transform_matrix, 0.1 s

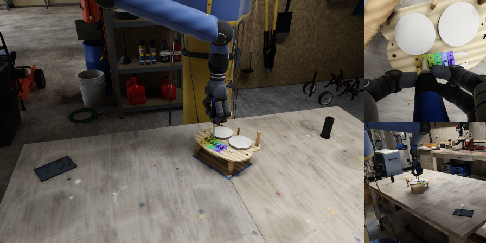R 576 173 187, 7 0 -100, 74 67 5, 14, tips 0 -21 157, 15 16 159, -15 16 160. Base. Camera 1640 344 793, -83 -24 -50, -28 96 0
matrix: -0.669 0.740 0.068 0.576 0.742 0.671 -0.002 0.173 -0.047 0.049 -0.998 0.187; gripper: 0.014; thumb: 0.000 -0.021 0.157; index: 0.015 0.016 0.159; middle: -0.015 0.016 0.160
base: 0.000 0.000 0.000

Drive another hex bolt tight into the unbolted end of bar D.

matrix: -0.669 0.740 0.070 0.576 0.741 0.671 -0.003 0.173 -0.049 0.050 -0.998 0.185; gripper: 0.001; thumb: 0.000 -0.004 0.148; index: 0.015 0.001 0.151; middle: -0.015 0.003 0.154
